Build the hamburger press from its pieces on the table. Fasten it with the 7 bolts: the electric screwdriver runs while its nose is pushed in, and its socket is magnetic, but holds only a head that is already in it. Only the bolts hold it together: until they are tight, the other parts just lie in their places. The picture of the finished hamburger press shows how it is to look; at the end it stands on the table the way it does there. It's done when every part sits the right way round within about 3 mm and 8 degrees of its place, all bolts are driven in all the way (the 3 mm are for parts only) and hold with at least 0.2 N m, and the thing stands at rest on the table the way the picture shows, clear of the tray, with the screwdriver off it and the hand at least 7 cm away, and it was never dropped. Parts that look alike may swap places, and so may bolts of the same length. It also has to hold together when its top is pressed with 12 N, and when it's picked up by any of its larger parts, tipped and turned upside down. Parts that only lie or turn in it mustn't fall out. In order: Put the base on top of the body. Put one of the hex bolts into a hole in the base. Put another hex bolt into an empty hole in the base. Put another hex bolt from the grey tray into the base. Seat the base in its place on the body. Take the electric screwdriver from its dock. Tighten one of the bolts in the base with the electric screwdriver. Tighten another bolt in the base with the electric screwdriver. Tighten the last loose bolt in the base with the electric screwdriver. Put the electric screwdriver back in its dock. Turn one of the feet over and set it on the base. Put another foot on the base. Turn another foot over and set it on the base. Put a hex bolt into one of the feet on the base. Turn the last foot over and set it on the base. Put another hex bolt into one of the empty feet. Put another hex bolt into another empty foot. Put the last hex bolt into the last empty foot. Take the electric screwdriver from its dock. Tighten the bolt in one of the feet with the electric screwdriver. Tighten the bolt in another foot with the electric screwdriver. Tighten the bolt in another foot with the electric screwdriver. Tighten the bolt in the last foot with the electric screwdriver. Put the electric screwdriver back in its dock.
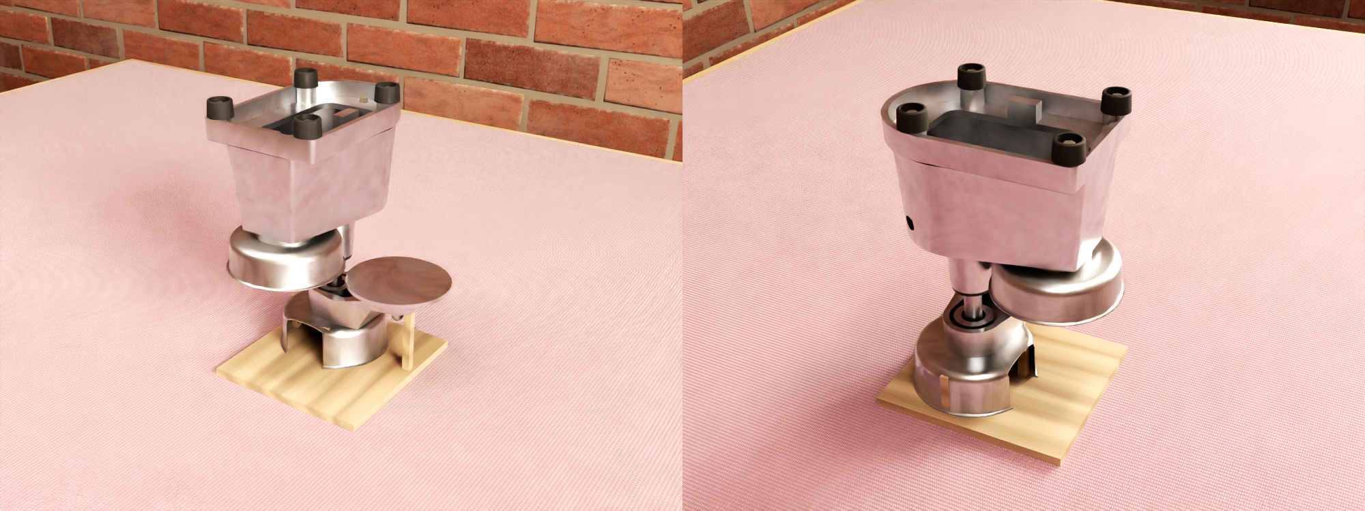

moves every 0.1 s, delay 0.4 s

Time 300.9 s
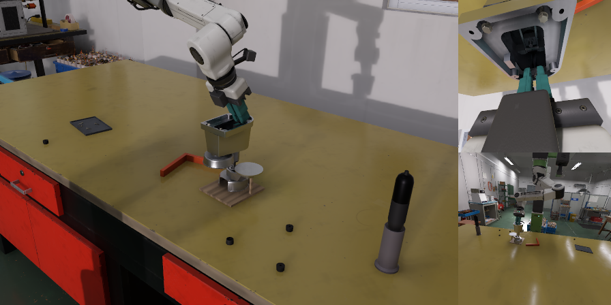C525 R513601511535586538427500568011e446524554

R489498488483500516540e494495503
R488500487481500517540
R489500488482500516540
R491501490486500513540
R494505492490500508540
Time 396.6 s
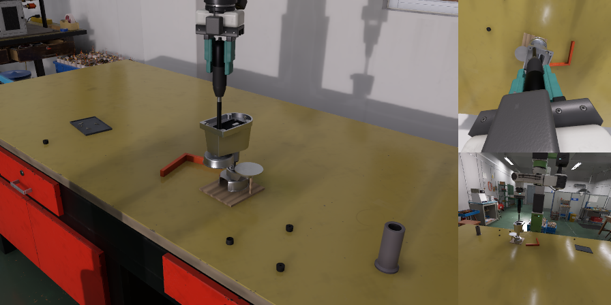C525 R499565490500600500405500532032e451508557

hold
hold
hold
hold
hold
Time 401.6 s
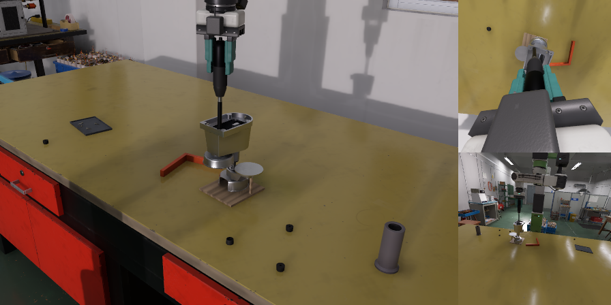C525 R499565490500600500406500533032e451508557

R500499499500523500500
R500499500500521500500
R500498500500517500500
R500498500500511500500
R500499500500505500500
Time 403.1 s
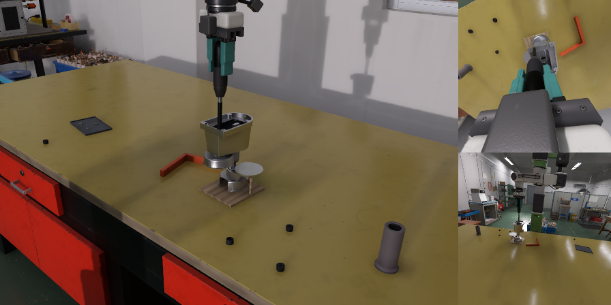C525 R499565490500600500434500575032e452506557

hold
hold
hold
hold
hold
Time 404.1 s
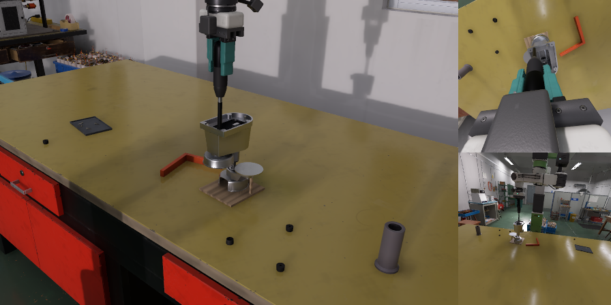C525 R499565490500600500434500575032e452506557

hold
hold
hold
hold
hold
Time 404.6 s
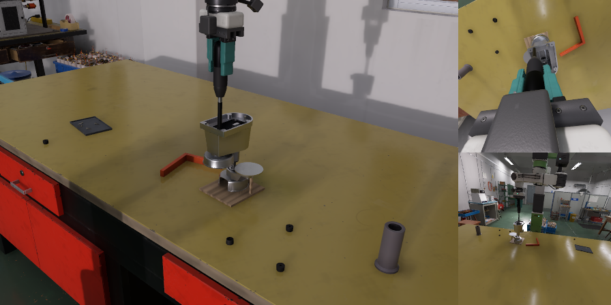C525 R499565490500600500434500575032e452506557

hold
hold
hold
hold
hold
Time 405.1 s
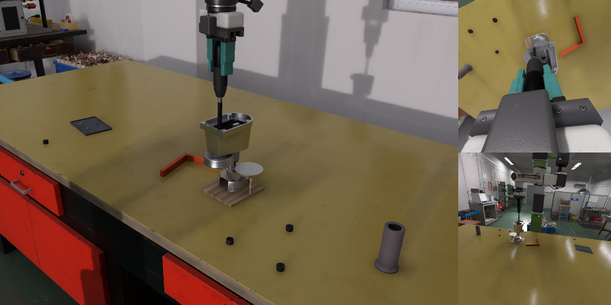C525 R499565490500600500434500575032e452506557

hold
hold
R500500499
hold
hold
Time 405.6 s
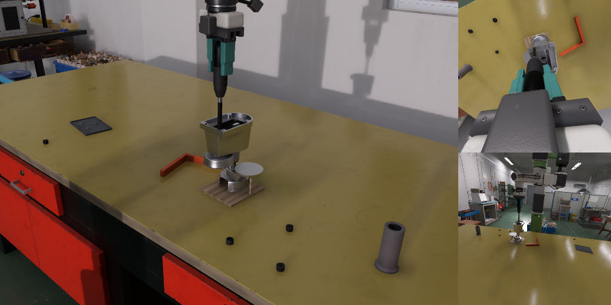C525 R499565490500600500434500575032e452506557

hold
hold
hold
hold
hold
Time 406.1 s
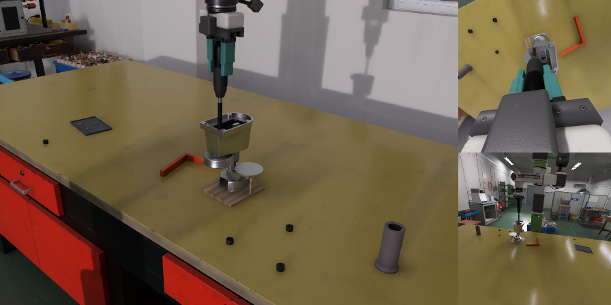C525 R499565490500600500434500575032e452506557

hold
hold
hold
hold
hold
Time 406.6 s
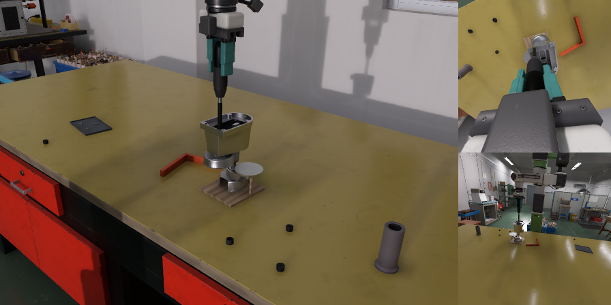C525 R499565490500600500434500575032e452506557

hold
hold
hold
hold
hold
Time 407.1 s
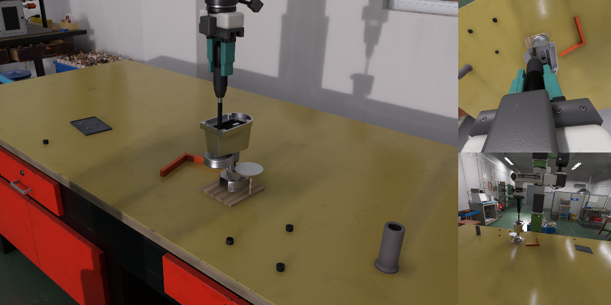C525 R499565490500600500434500575032e452506557

hold
hold
hold
hold
hold
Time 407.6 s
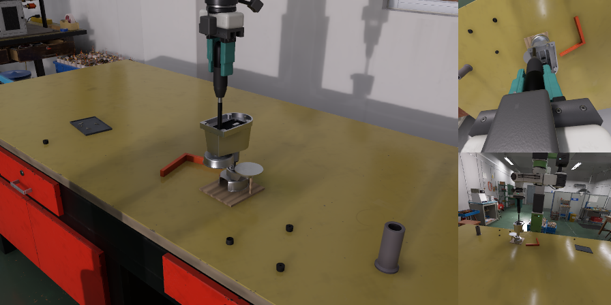C525 R499565490500600500434500575032e452506557

hold
hold
hold
hold
hold
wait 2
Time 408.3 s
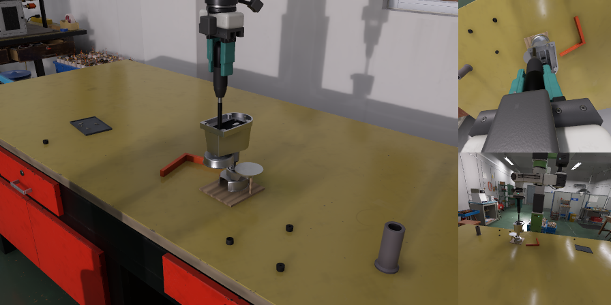C525 R499565490500600500434500575032e452506557

hold
hold
hold
hold
hold
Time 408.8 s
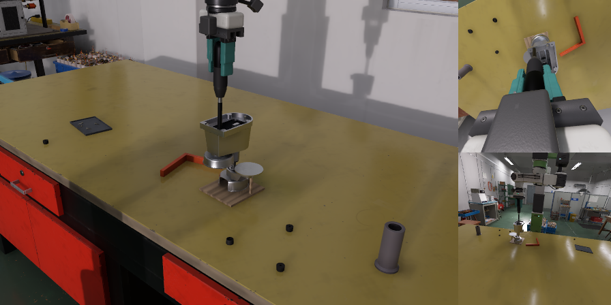C525 R499565490500600500434500575032e452506557

hold
hold
R500498500
hold
R500498500
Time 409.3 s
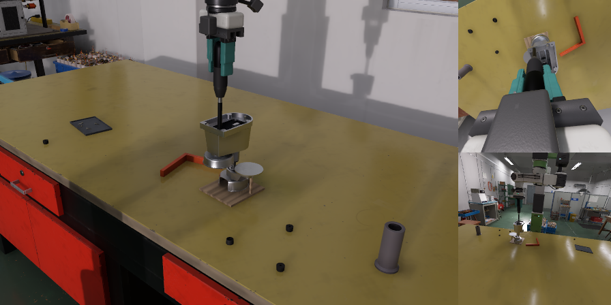C525 R499565490500600500434500575032e452506557

hold
hold
hold
hold
hold
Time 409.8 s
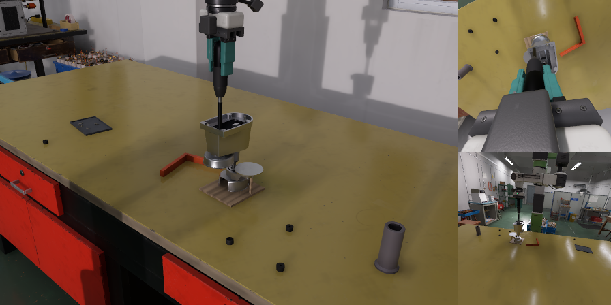C525 R499565490500600500434500575032e452506557

hold
hold
hold
hold
hold
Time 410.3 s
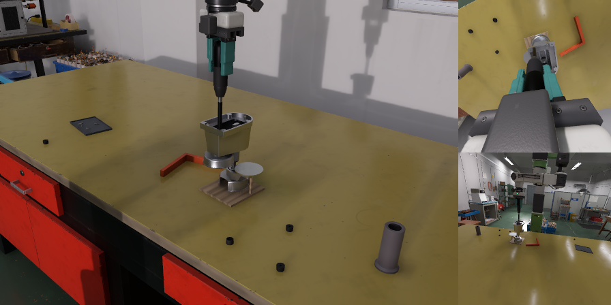C525 R499565490500600500434500575032e452506557

hold
hold
hold
hold
hold
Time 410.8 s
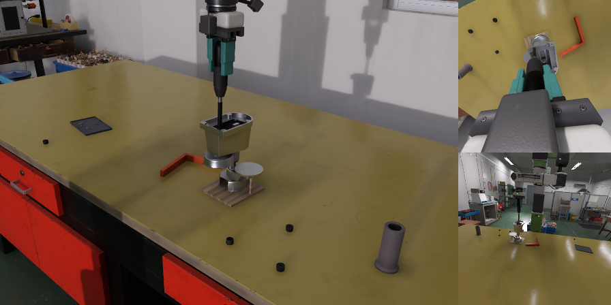C525 R499565490500600500434500575032e452506557

hold
hold
hold
hold
hold
hold
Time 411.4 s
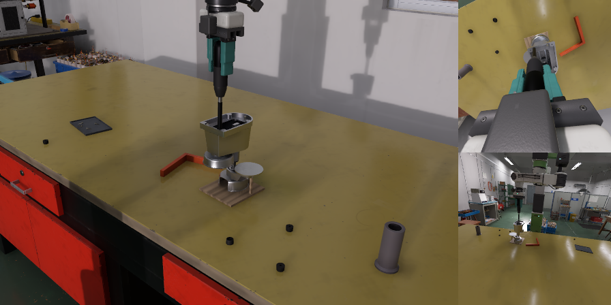C525 R499565490500600500434500575032e452506557

hold
hold
hold
hold
hold
hold
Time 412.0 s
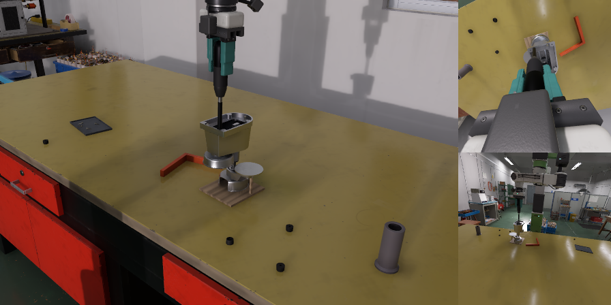C525 R499565490500600500434500575032e452506557

hold
hold
hold
hold
hold
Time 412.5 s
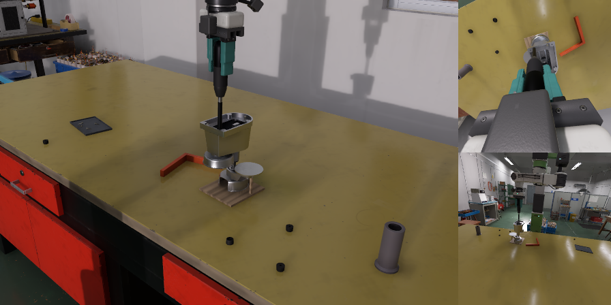C525 R499565490500600500434500575032e452506557

R500498499
hold
R499499499
hold
hold
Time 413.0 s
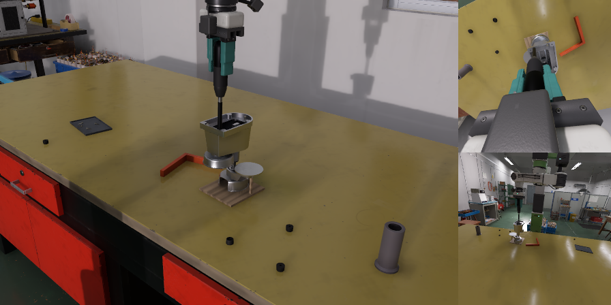C525 R499565490500600500434500575032e452506557

hold
hold
hold
hold
hold
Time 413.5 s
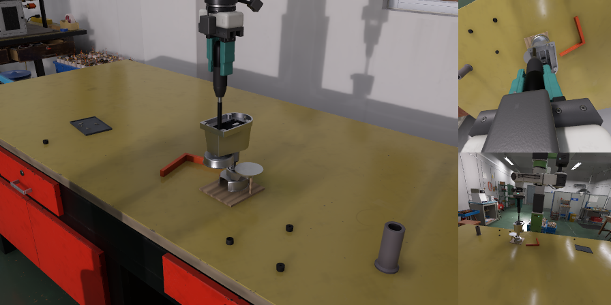C525 R499565489500600500434500575032e452506557

hold
hold
hold
hold
hold
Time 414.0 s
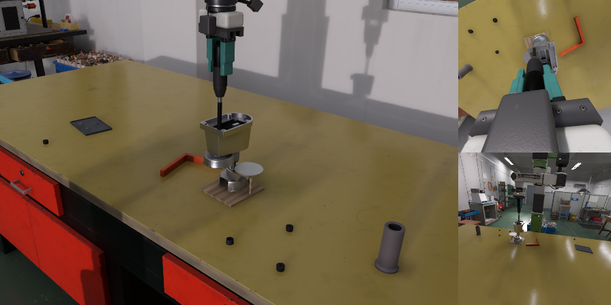C525 R499565489500600500434500575032e452506557

hold
hold
hold
hold
hold
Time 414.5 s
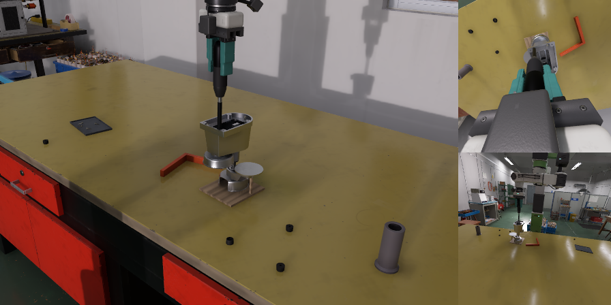C525 R499565489500600500434500575032e452506557

hold
hold
hold
hold
hold
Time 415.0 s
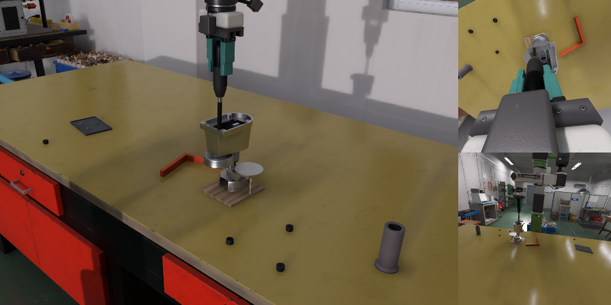C525 R499565489500600500434500575032e452506557

hold
hold
hold
hold
hold
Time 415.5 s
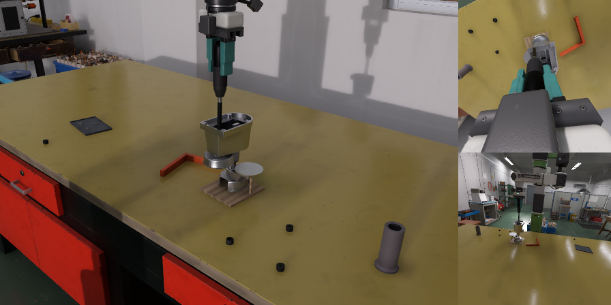C525 R499565489500600500434500575032e452506557

hold
hold
hold
hold
hold
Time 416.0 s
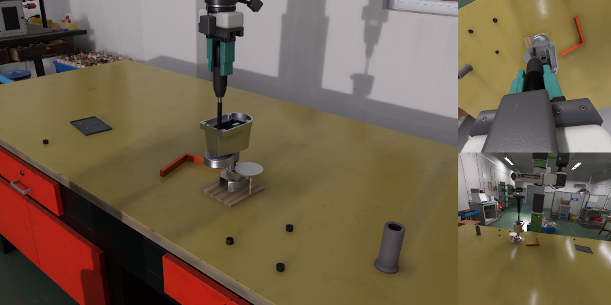C525 R499565489500600500434500575032e452506557

hold
R500499500
R500500500
R500501500
hold
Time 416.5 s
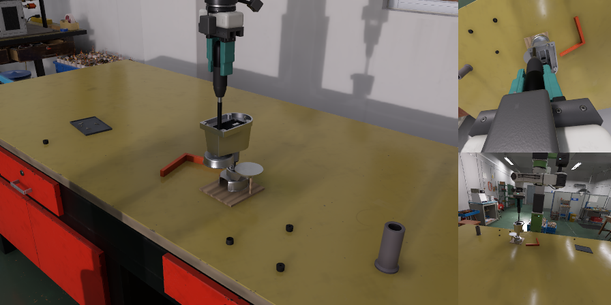C525 R499565489500600500434500575032e452506557

hold
hold
hold
hold
hold
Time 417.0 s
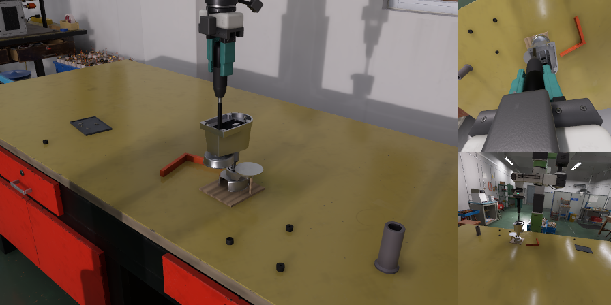C525 R499565489500600500434500575032e452506557

hold
hold
hold
hold
hold
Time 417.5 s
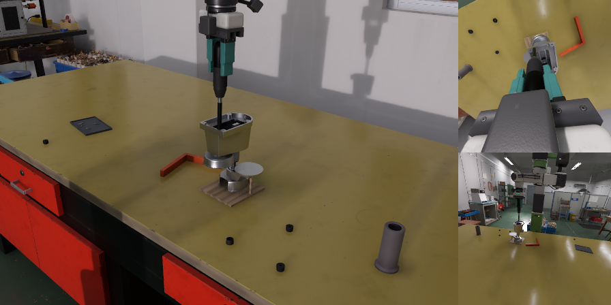C525 R499565489500600500434500575032e452506557

hold
hold
hold
hold
hold
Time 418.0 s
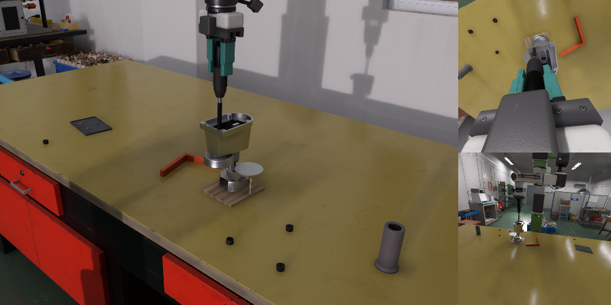C525 R499565489500600500434500575032e452506557

hold
hold
hold
hold
hold
